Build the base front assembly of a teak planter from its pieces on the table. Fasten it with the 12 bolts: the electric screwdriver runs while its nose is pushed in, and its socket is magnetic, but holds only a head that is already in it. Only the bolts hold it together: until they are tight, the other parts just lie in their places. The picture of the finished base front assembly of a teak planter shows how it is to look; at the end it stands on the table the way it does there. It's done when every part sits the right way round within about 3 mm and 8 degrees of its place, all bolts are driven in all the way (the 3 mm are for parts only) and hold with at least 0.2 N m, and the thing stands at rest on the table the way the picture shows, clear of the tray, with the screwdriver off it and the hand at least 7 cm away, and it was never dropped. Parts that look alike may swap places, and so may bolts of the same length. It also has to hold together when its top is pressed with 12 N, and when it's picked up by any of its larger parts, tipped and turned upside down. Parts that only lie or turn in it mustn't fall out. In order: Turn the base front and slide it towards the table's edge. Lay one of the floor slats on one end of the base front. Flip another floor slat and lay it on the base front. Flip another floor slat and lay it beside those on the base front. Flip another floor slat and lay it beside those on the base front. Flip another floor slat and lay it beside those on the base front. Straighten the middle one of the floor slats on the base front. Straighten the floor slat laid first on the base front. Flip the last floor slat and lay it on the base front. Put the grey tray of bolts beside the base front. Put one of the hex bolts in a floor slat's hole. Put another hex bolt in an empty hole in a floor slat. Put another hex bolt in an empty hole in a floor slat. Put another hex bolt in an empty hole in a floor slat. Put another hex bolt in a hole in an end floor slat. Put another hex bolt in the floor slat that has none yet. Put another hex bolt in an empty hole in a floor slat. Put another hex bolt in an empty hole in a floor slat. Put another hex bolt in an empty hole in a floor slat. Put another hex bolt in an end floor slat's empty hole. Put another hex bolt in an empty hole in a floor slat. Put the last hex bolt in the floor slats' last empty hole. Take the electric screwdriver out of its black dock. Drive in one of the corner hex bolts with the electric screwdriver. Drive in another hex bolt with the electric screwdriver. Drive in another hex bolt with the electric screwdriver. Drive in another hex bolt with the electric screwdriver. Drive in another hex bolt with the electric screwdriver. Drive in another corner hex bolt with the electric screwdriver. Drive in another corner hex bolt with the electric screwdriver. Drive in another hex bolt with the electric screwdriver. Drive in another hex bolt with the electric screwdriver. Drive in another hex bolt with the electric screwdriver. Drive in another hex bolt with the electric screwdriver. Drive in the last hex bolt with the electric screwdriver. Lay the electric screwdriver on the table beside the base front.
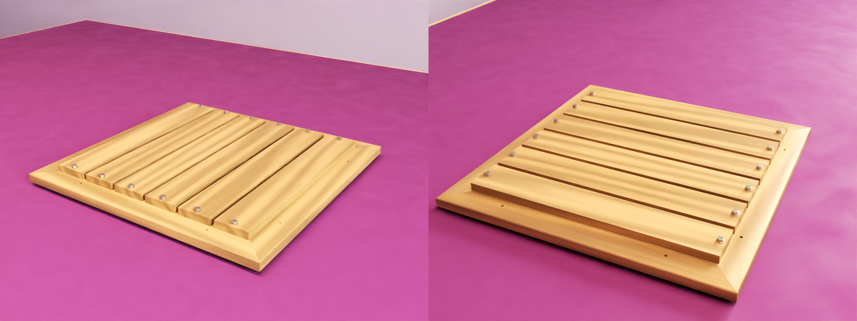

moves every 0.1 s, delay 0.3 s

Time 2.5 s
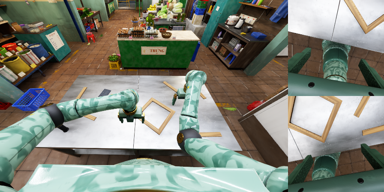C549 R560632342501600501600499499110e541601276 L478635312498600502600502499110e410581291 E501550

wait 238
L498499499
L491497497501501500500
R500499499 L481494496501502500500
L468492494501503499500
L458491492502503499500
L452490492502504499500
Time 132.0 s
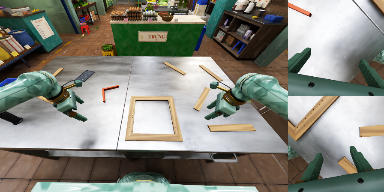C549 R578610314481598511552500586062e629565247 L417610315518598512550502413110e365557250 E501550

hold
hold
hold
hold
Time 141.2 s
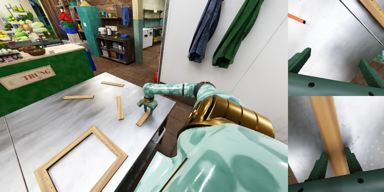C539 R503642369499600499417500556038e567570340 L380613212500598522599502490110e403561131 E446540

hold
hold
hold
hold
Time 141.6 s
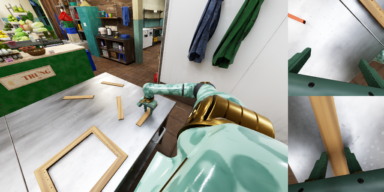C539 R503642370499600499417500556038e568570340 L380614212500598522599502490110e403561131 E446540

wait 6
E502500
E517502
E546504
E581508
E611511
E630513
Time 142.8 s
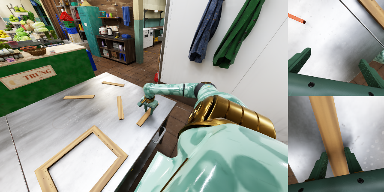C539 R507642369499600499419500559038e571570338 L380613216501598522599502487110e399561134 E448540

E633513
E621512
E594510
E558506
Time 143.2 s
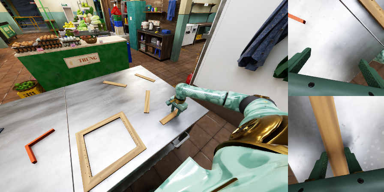C542 R570641350499600500453500588038e613569294 L387612269511598519583502444110e368560187 E474543

hold
hold
hold
hold
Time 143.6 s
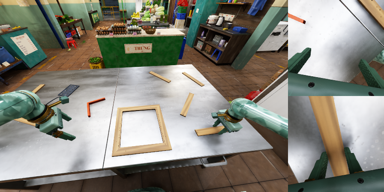C544 R610640314499600500490500600038e629568245 L411611308517598514556502417110e363559239 E497545

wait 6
R500499500
R499494500
R499487500
R498479500
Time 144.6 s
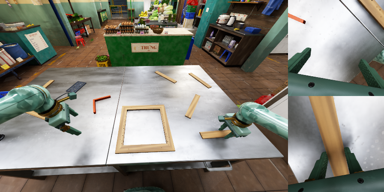C544 R612640312499600500492500600038e629568243 L413611310518598513554502416110e363559242 E498545

R496474499
R488476499
R478482498
R464488496
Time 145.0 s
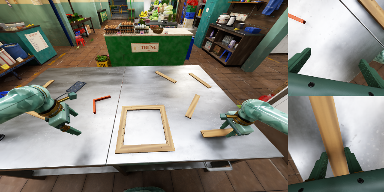C544 R612634312499600501492499600038e631565243 L413611310518598513554502416110e363559242 E498545

R454493493500501500500
R450497493
R449498495
R452497495
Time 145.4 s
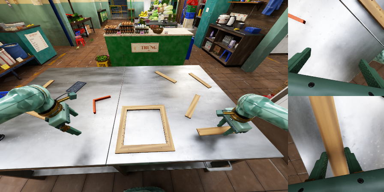C544 R598627310500600501493499600038e630564245 L413611310518598513554502416110e363559242 E498545

R453497493
R454498493e483521518
R454499493
R451499492500501501500
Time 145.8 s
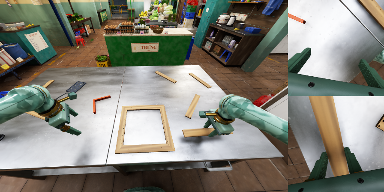C544 R577626307500600501493499600038e625572252 L413611310517598513554502416110e363559242 E498545

R449499491
R449498493
R449498495e467516532
R450498495
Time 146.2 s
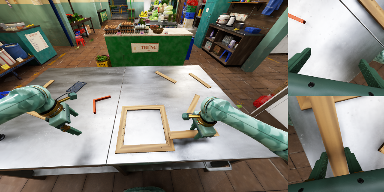C544 R556626304499600501494499600038e616581262 L413612310518598513554502416110e363559242 E498545

R451498494
R453499495499501500500e464507527
R454500495
R453500495
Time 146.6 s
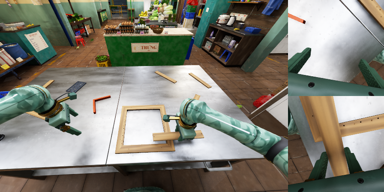C544 R535625302500600501494499600038e602586275 L413612310517598513554502416110e363559242 E498545

R451500495e457505520
R451499495
R453499494
R462503495e465506507
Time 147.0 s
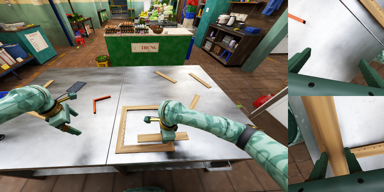C544 R515626300500600500495500600038e584588285 L413612310517598513554502416110e363559242 E498545

R474508496
R488514497
R497517498
R500515499
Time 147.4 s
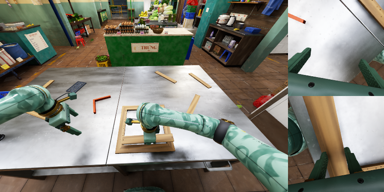C544 R499627297500600500495500600038e569590289 L413612310518598513554502416110e363559242 E498545

R500510500
R500505500
hold
hold
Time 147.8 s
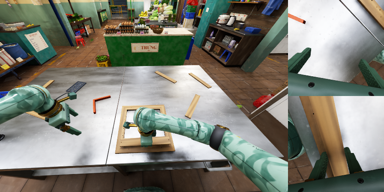C544 R498633297500600500495500600038e568594285 L413611310518598513554502416110e363559242 E498545

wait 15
R500499499501501500500
hold
R500499500500500500500
hold
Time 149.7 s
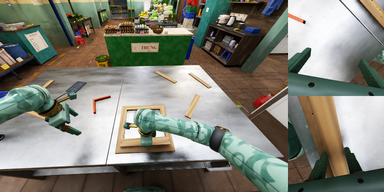C544 R498634297500600500495500600038e568594285 L413612310518598513554502416110e363559242 E498545

hold
hold
hold
hold
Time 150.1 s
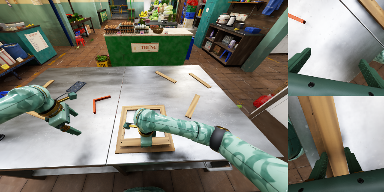C544 R498634297500600500495499600038e568594285 L413612310518598513554502416110e363559242 E498545

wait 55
R500501500
R500503500
R500504500e499506494
R500504500
R500504499
hold
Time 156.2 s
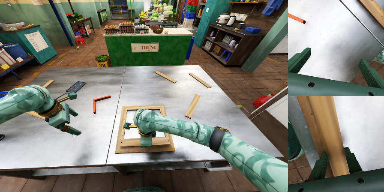C544 R498635297500600500495500600038e568595284 L413612310518598513554502416110e363559242 E498545

R500501500
R500500500
hold
hold
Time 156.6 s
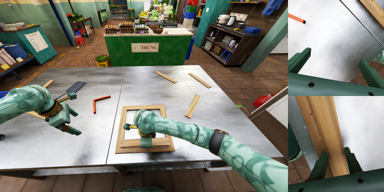C544 R498636297500600500495500600038e567597283 L413612310518598513554502416110e363559242 E498545

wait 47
R500500500500500500514
R500500500500500500509
R500499499
R500496499
R501492499
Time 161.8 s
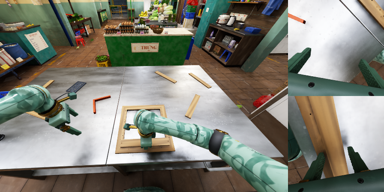C544 R498636297500600500495500600047e567597283 L413612310518598513554502416110e363559242 E498545

R502484500
R503477502500501500525
R512475505500503501500
R524478507501505502500
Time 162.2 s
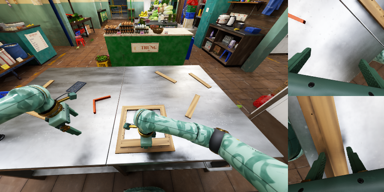C544 R498633297499600501495499600047e568594285 L413612310518598513554502416110e363559242 E498545

R534483508501507503500e535491496
R540488509501508503500
R542491511501509503500
R542493512501509503500e539496482
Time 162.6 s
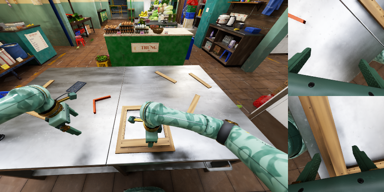C544 R507624300497600502502498600072e578588288 L413612310518598513554502416110e363559242 E498545

R543492512501509503500
R544492511501509503500
R543490511501508503500e535491477
R543490511501508503500
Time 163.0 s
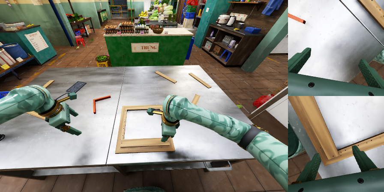C544 R525620305492600504516497599072e595586280 L413612310518598513554502416110e363559242 E498545

R544490511500509503500
R544491511500509503500
R545492512501509503500e527487473
R547492512501509504500
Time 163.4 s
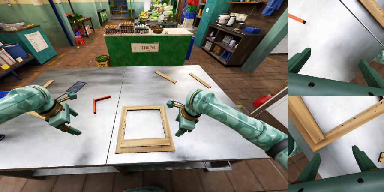C544 R544616310487599507528497596072e610581270 L413612310518597513554502416110e363559242 E498545

R545493510500509504500
R541493509500508503500
R531494507500506502500
R520496504500504501500
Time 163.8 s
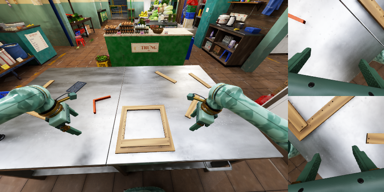C544 R563613316483598509541499591072e621574259 L413612310518597513554502416110e363559242 E498545

R510498502
R504499501501501500500
hold
R500500499500500500500
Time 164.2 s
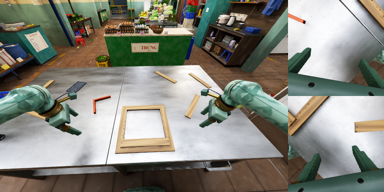C544 R572611318481598510546500589072e625570255 L413612310518598513554502416110e363559242 E498545

hold
hold
hold
hold
hold
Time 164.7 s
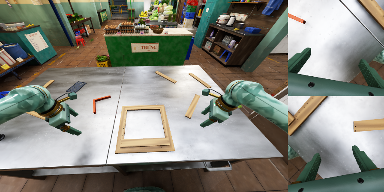C544 R573611318481598510547500588072e626570254 L413612310518598513554502416110e363559242 E498545

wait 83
R501500503499504500500
R502501507498509500500
R505502513497516500500e494506510
R508503520495524499500
R509503525494530499500
R508503527494532499500
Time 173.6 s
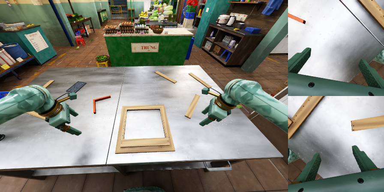C544 R574612321482598510558502582072e624571257 L413612310518598513554502416110e363559242 E498545

R508504527494532499500
R508504527495532499500
R508505527495533498500
R508505527496533498500
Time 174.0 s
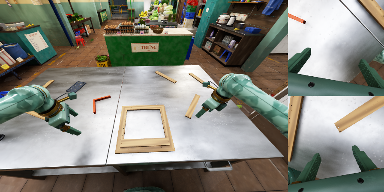C544 R578613332488599507588507548072e619571266 L413611310517598513554502416110e363559242 E498545

R508504527496532497500
R509504526497530497500e482501520
R509503526497530497500
R508502526498532498500
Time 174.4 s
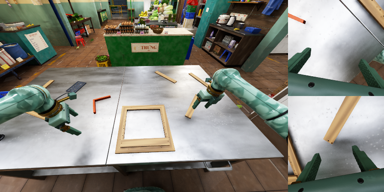C544 R582616343494600504600506501072e613571275 L413611310517598513554502416110e363559242 E498545

R508504525498530497500
R507509521499526497500
R505518514499518498500
R503526507500510499500
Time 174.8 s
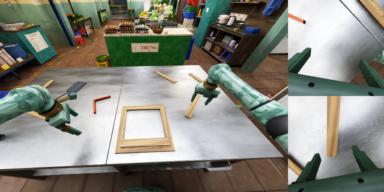C544 R585617353499600501590501457072e605570284 L413612310518598513554502416110e363559242 E498545

R501526502501504499500
R500519500
R500510500
R500504499
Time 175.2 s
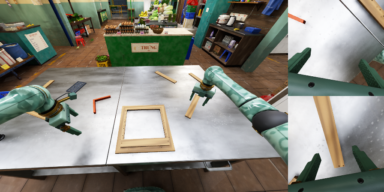C544 R586627357501600499581499441072e599572287 L413612310518598513554502416110e363559242 E498545

hold
hold
hold
hold
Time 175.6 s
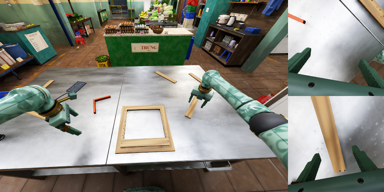C544 R586629357501600500581499441072e599574287 L413612310518598513554502416110e363559242 E498545

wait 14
R500502500500500500490
R499506501
R497512502
R495518503
R496521502
R498519502
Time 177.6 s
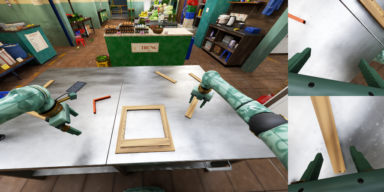C544 R586631358501600500581499441062e597574287 L413612310518598513554502416110e363559242 E498545

R499514501
R500510500
R500506499
R500503500
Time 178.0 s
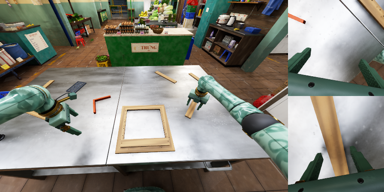C544 R585639359501600500581499441062e593577288 L413612310518598513554502416110e363559242 E498545

hold
hold
R500499499500500500460
R501499499500500500460
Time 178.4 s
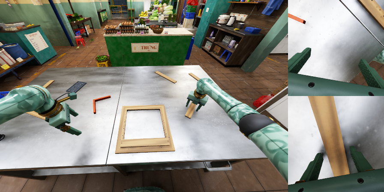C544 R585642359501600500581499442062e593577288 L413612310518598513554502416110e363559242 E498545

R501499499500500500460
R500499500500500500490
R500499500500500500490
R500499500500500500490
